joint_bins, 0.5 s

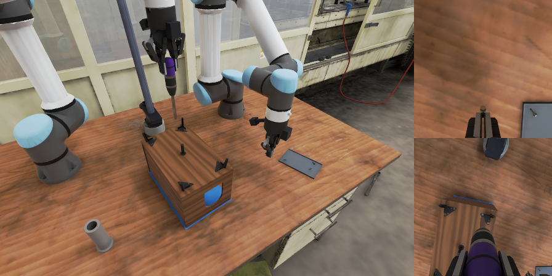R joints 49 -3 84 81 89 32, 262 24 1168, 0 1 -100, -29 96 1, 34. L joints -2 1 130 133 90 16, 479 299 857, 4 0 -100, -31 95 -2, 2. Camera 861 -183 1394, -67 38 -64, 50 87 -2

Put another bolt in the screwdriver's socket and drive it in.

128 128 128 128 128 128 71 136 135 84 25 99 141 0
